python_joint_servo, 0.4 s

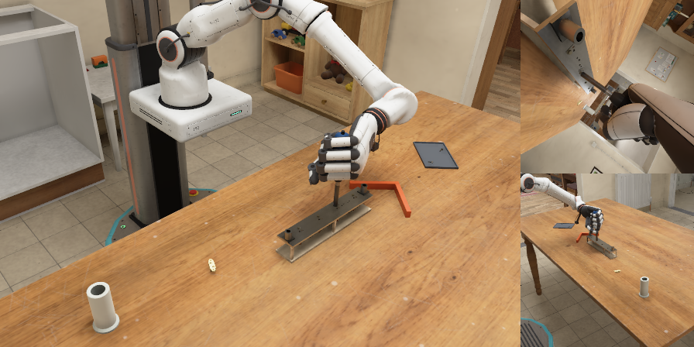R joints -15 54 72 149 -116 -105, 653 -100 161, -61 -77 -17, 79 -59 -17, 0, tips 49 92 145, 29 59 90, 8 56 91, -14 51 84, -32 49 80. Torso joints 448. Base. Camera 1228 -779 717, -60 58 -55, 69 73 1
arm.servo_j([-0.260, 0.934, 1.249, 2.600, -2.031, -1.836])
arm.gripper.move(0.000)
arm.move_thumb(0.049, 0.092, 0.145)
arm.move_index(0.029, 0.059, 0.090)
arm.move_middle(0.008, 0.056, 0.091)
arm.move_ring(-0.014, 0.051, 0.084)
arm.move_little(-0.032, 0.049, 0.080)
torso.move(0.448)
base.move(0.000, 0.000, 0.000)

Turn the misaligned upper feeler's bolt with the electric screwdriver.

arm.servo_j([-0.260, 0.933, 1.249, 2.600, -2.030, -1.837])
arm.move_thumb(0.049, 0.093, 0.145)
arm.move_index(0.029, 0.060, 0.086)
arm.move_middle(0.007, 0.067, 0.087)
arm.move_ring(-0.015, 0.062, 0.080)
arm.move_little(-0.032, 0.055, 0.071)
